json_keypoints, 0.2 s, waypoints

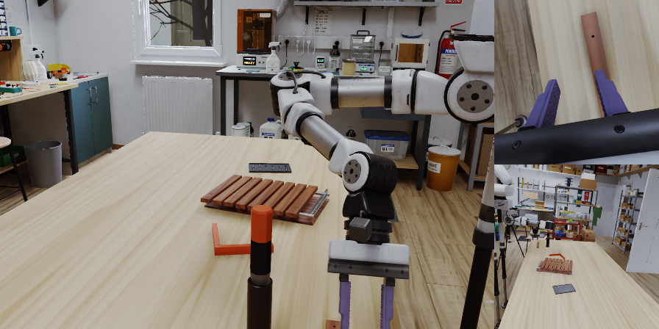R 452 373 81, -1 50 -87, 100 0 0, 44. Base. Camera 533 957 494, 15 -94 -29, -99 -16 1
{"arm": {"points": [452.2, 312.7, 184.9, 419.3, 372.4, 80.9, 483.7, 372.7, 80.7]}, "base": [0.0, 0.0, 0.000]}

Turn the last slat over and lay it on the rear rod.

{"arm": {"points": [468.4, 276.2, 161.0, 435.5, 351.6, 68.0, 500.0, 351.9, 67.8]}, "base": [0.0, -0.3, 0.000]}
